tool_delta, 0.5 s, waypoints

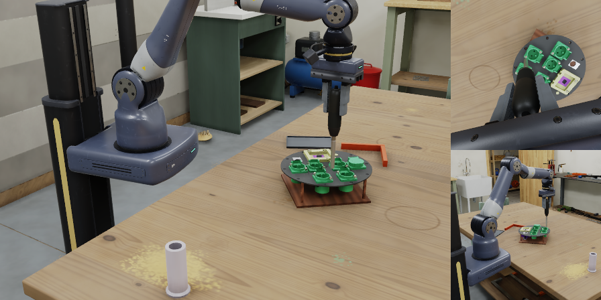R 250 397 1227, 1 100 1, -79 0 62, 31. Base. Camera 652, -1 38 93, 100 2 0

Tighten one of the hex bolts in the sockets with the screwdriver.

R502501517500500500469 B500500500
